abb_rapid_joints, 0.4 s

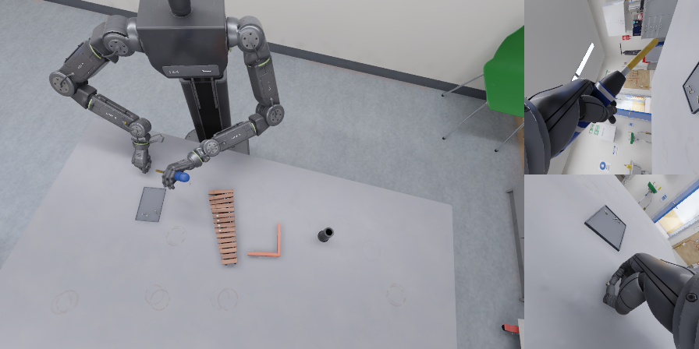R joints 2 60 -60 122 -11 -66 95, 322 -255 -3, 0 0 -100, 96 -28 0, 0, tips 15 34 89, 16 45 91, 5 38 55, -8 35 49, -18 34 45. L joints 21 19 -59 102 -26 -12 9, 489 -102 178, 83 -34 -44, 4 83 -56, 0, tips 14 -48 101, 18 -59 104, 4 -34 103, -10 -49 102, -23 -47 90. Torso joints 776. Base. Camera 873 156 1137, -39 8 -92, 8 100 5
T_ROB_R: MoveAbsJ [1.8,60.4,-60.4,122.2,-10.9,-66.3,94.7], vmax, fine, tool0;
T_ROB_R: g_MoveTo 0.0;
T_ROB_R: Set_thumb [14.7,33.8,89.3];
T_ROB_R: Set_index [15.8,45.4,90.6];
T_ROB_R: Set_middle [5.5,37.6,55.2];
T_ROB_R: Set_ring [-8.3,35.2,48.9];
T_ROB_R: Set_little [-18.4,33.8,44.8];
T_ROB_L: MoveAbsJ [21.2,19.4,-58.7,102.2,-26.1,-12.3,9.1], vmax, fine, tool0;
T_ROB_L: g_MoveTo 0.0;
T_ROB_L: Set_thumb [14.3,-47.7,100.7];
T_ROB_L: Set_index [18.0,-59.4,104.2];
T_ROB_L: Set_middle [4.2,-33.6,102.6];
T_ROB_L: Set_ring [-10.3,-49.0,102.4];
T_ROB_L: Set_little [-22.7,-47.2,89.9];
Set_torso [776.4];
Set_base [0.0,0.0,0.0];

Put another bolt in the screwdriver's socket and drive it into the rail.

T_ROB_R: MoveAbsJ [0.3,65.4,-60.4,122.0,-12.9,-54.8,104.3], vmax, fine, tool0;
T_ROB_R: Set_thumb [14.9,35.1,87.9];
T_ROB_R: Set_index [16.0,43.3,89.6];
T_ROB_R: Set_middle [5.5,37.7,55.2];
T_ROB_R: Set_ring [-8.3,35.3,48.7];
T_ROB_R: Set_little [-18.3,33.8,44.8];
T_ROB_L: MoveAbsJ [21.4,19.5,-59.0,102.4,-25.8,-12.7,9.2], vmax, fine, tool0;
T_ROB_L: Set_thumb [12.7,-59.8,94.7];
T_ROB_L: Set_index [17.9,-56.2,103.9];
T_ROB_L: Set_middle [4.2,-29.1,100.2];
T_ROB_L: Set_little [-22.5,-46.7,89.9];
Set_base [0.1,-0.2,0.0];
